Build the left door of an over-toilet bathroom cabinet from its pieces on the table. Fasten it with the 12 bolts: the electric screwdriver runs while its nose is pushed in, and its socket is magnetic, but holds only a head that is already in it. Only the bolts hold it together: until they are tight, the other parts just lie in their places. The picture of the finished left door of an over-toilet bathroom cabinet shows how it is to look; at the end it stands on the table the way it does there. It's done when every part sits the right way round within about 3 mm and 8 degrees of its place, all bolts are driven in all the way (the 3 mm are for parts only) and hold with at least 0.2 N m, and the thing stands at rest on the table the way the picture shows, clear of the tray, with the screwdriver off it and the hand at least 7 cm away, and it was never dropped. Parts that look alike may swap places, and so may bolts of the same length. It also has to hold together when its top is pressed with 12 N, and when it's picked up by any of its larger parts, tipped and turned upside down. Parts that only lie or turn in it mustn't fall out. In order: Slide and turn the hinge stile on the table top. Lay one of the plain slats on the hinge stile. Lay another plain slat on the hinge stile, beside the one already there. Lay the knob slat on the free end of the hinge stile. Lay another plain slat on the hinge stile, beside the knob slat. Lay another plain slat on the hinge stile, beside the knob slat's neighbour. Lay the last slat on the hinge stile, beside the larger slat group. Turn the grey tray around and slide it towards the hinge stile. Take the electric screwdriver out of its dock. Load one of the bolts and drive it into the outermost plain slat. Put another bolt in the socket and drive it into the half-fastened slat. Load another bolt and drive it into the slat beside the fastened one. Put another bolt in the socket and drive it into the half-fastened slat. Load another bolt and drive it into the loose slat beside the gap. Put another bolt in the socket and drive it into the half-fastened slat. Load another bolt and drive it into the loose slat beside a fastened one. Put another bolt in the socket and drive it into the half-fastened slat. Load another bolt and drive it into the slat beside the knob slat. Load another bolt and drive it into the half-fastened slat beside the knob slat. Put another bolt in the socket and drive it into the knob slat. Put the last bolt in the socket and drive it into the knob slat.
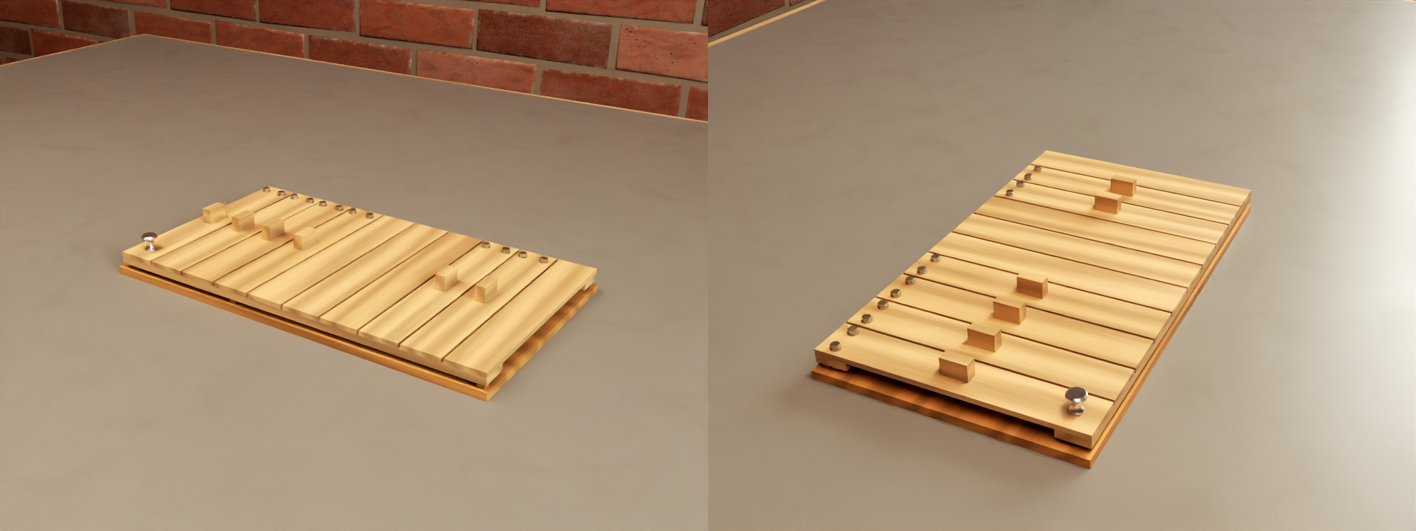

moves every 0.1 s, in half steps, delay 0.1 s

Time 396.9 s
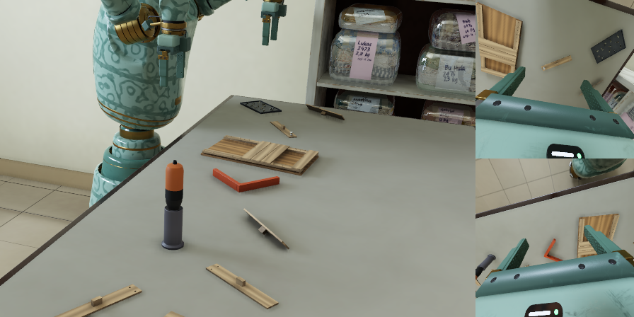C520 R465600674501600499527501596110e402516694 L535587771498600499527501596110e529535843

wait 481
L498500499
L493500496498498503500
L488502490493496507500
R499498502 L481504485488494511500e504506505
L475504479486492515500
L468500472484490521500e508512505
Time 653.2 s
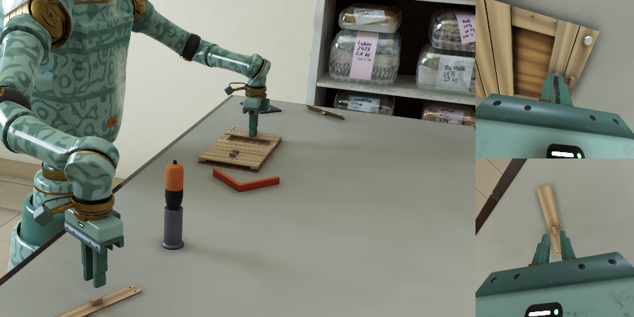C520 R450647492501600499429501571020e398588543 L525657735499600499528501596007e470595782

L499504502
L499502502
R500498500
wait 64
R500504500 L502502501502498501514
R502516501 L502502501501498503511
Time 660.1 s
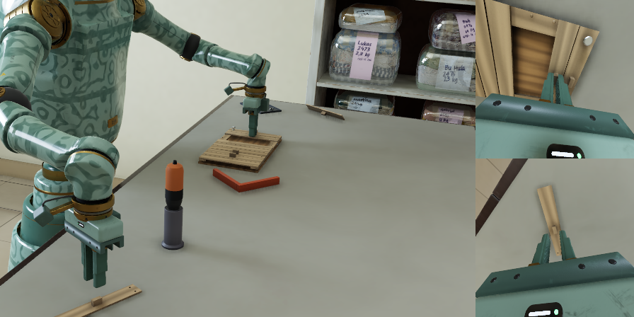C520 R450647492501600499429501571020e398588543 L525657735499600499528501596007e469595783

R504528501
R504538501501500498500
R503538499 L500494500
R503532499 L500484500
R501522498 L500470500
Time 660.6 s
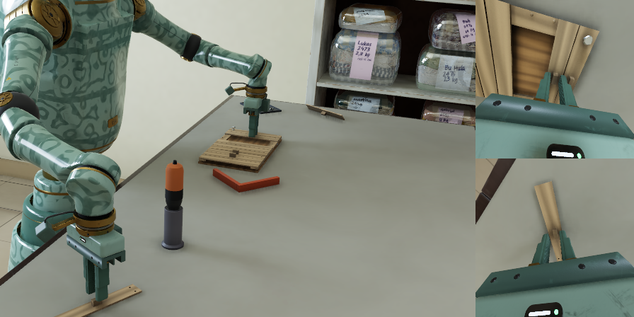C520 R451656492502600500430501571020e403591545 L525656735498600499527501596018e470595782

R500512500 L499458502
R498504499498500499480 L497456501
L497462501
L496472499
L498486499
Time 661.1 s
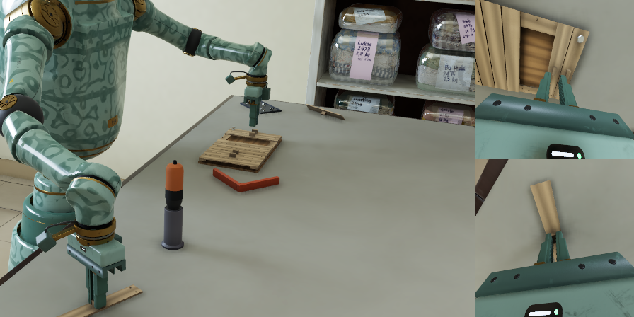C520 R451658492502600499430502571007e403592546 L525647735498600499527501596018e471591784

hold
hold
hold
hold
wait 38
R500494500 L502498501501502498506
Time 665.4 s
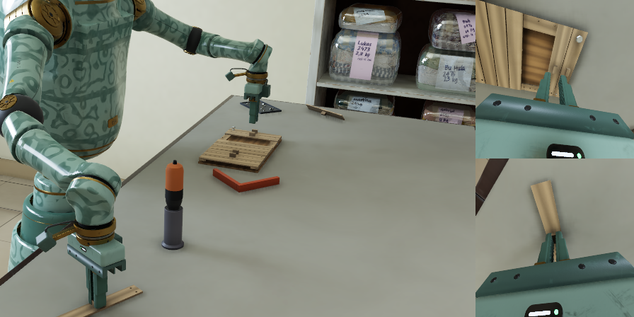C520 R451658492502600499430502571007e403592546 L525645735498600499527501596018e471590784

R500480500 L511498505504506498500
R499462502 L524500506507510497500
R496446509 L538500508509514494500
R495440526502502501500 L546498511512520493500
R493450558 L553494513513524492500
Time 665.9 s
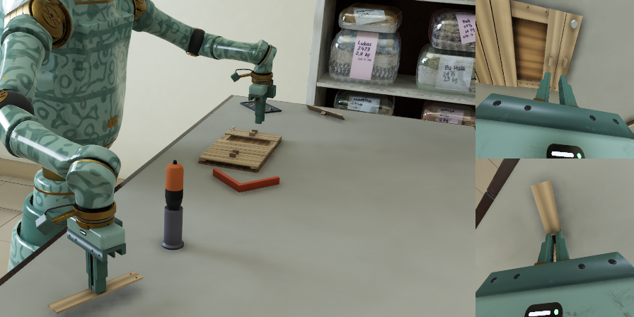C520 R451648494502600499430502571007e397588543 L532645737502600506538494592024e475591780

R493470588502502501500 L561494516517526489500
R490484603502504501500 L567496518518528488500
R490492606 L570498517517530489500
R492494607504504501500e458468494 L569498514517530489500
R494490608 L566496512517528489500
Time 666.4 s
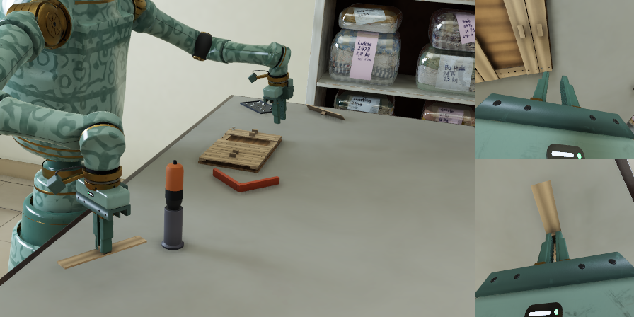C520 R450643517501600498431503573007e382581541 L549645741512598517557479580024e480592773

R491488609503504499500 L559494512515524488500
R489486608 L550496511514520490500
R490486610503504499500 L537496510510516492500
R492488612 L526498508506512494500
R494492608503504499500
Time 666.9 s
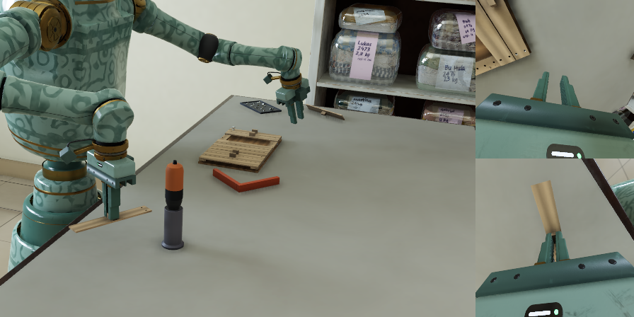C520 R448640549502600499434502575007e377571539 L563644744523594524569466564024e485592766

R494492604503504499500 L503498502
R493494605502504501500
R495494607502506501500
R505494606502510501500
R516494604502514501500
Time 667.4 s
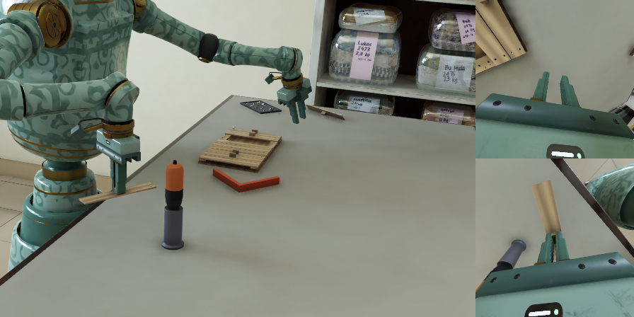C520 R447638574502600499438501578007e381581541 L563644744524594524569466563024e485592766

R528494600500518500500e582572532
R540496593500524500500
R551498586503528499500
R560502580503532499500
R565504576501536498500e599528546 L500498500
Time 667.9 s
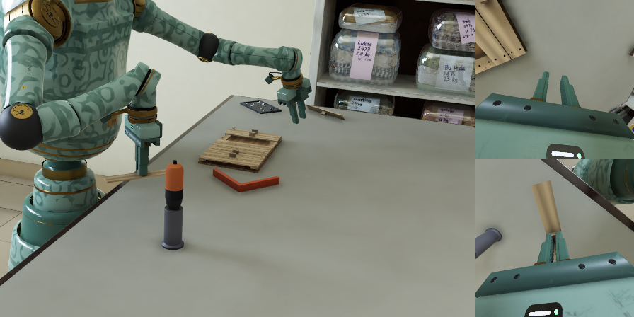C520 R459638601501600500458501591007e409598551 L563644744524594524569466563024e485592765

R568506575501538498500
R570508572501538498500
R573508571501538498500e580514564
R572508576503538499500
R571508578503538499500
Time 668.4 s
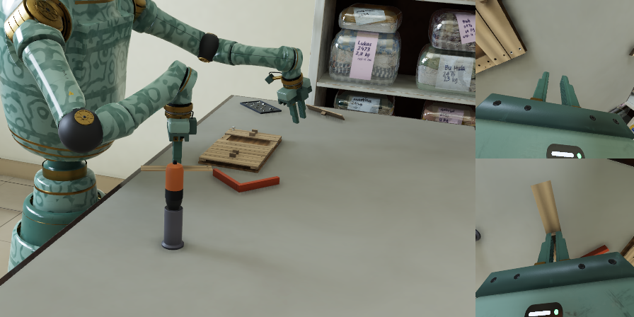C520 R478640621501600499491501600007e433602567 L563644744525594524569465563024e485592766

R568512575501538498500e563510575
R564512570501536498500
R558508564501532498500
R552502553502528497500
R539502540504522498500e522502547
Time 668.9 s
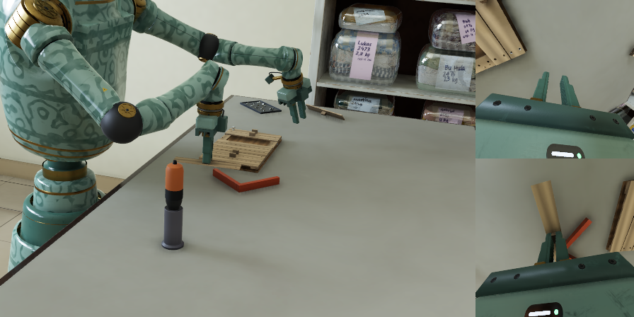C520 R494642637500600498519501598007e446602582 L563644744524594524569465563024e485592766

R527502527503516499500
R514502512
hold
R498500499
hold
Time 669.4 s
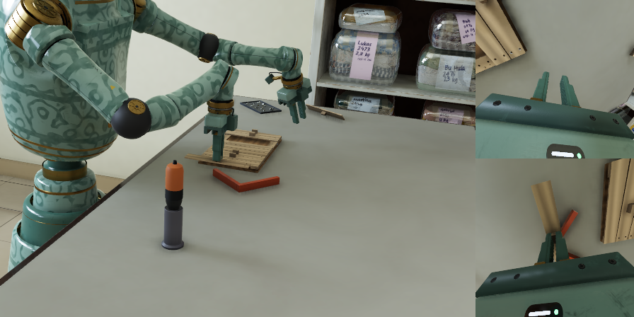C520 R499643642501600499528500596007e450602590 L563644744524594524569466563024e485592766

hold
B500502500
B500508500
B500515500
B500523500
B500530500
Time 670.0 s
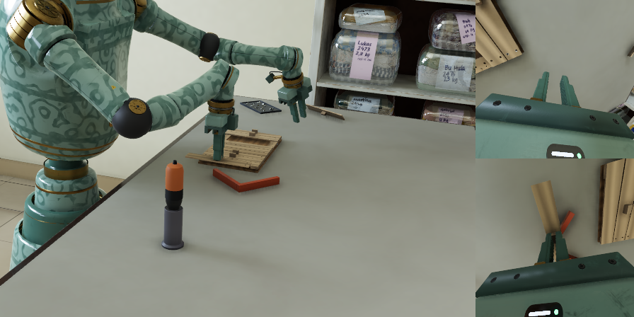C520 R500643646501600500528500596007e452602596 L564644749524594524569465563024e486592771

B500537500
B500543500
B500548499
B500553499
B500556500
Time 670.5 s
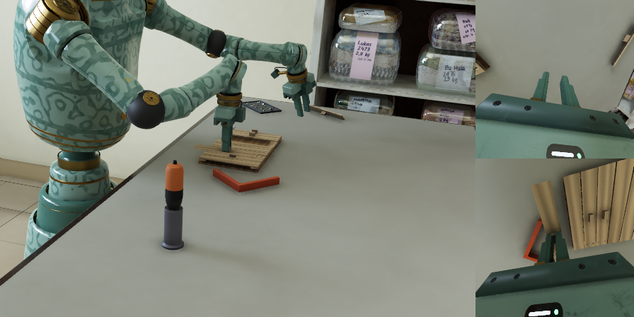C520 R506643667501600500528500596007e458602618 L570644770524594524569465563024e493592794

B500558500
B500559500
B500559499
B500558500
B500556500
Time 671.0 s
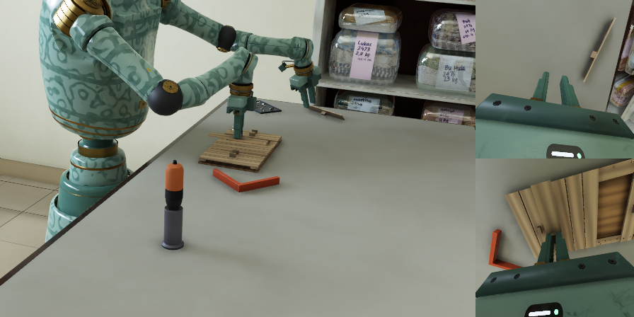C520 R513643694501600500528500596007e465602643 L578644797524594524569466563024e500592818

B500552500
B500548500
B500543500
B500537499
B500530500
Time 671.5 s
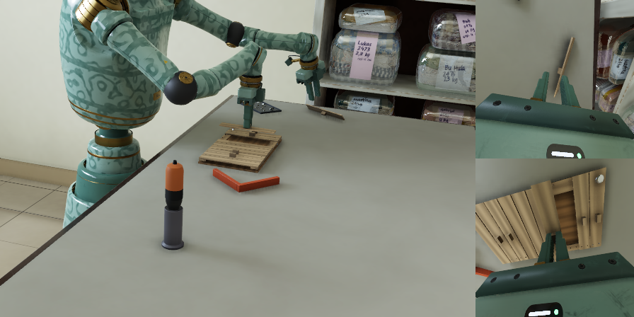C520 R521643721501600499528500596007e472602669 L585644823524594524569466563024e507592844

B500522500
B500514500
B500507500
hold
hold
